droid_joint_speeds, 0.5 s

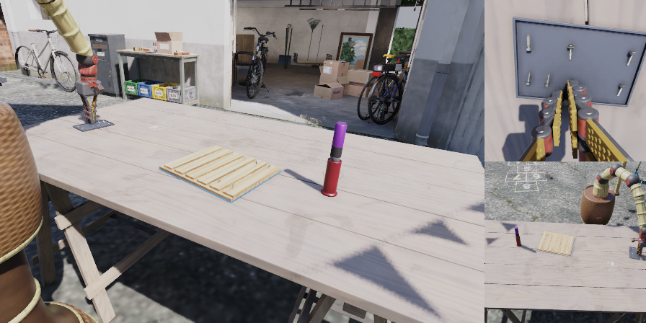R joints -24 48 30 62 13 37 -72, 671 327 25, 1 15 -99, -100 7 0, 6. Torso joints 265. Base. Camera -214 -897 437, 82 40 -41, 45 -89 4

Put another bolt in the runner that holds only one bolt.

[0.03, -0.14, 0.02, 0.10, 0.00, 0.03, -0.03, 0.98, 0.000, 0.000, 0.000, 0.000]
